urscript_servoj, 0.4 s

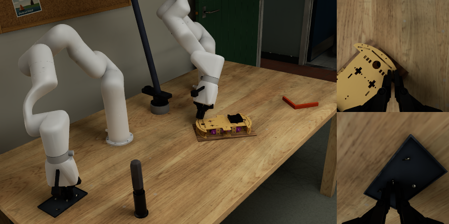R joints 49 -36 -115 132 -50 45 15, 240 -721 28, -2 2 -100, -71 -71 0, 10. L joints 145 40 -92 150 96 52 72, 287 -15 74, 1 -49 -87, -100 -1 -1, 6. Camera 1227 -1187 815, -63 64 -44, 73 68 -6
servoj([0.8522, -0.6337, -2.0001, 2.3027, -0.8773, 0.7909, 0.2687]) # right
rq_move(227) # right
servoj([2.5359, 0.7017, -1.6044, 2.6235, 1.6817, 0.9083, 1.2502]) # left
rq_move(237) # left

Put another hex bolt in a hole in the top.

servoj([0.8570, -0.6379, -2.0059, 2.3007, -0.8796, 0.7910, 0.2693]) # right
rq_move(238) # right
rq_move(255) # left
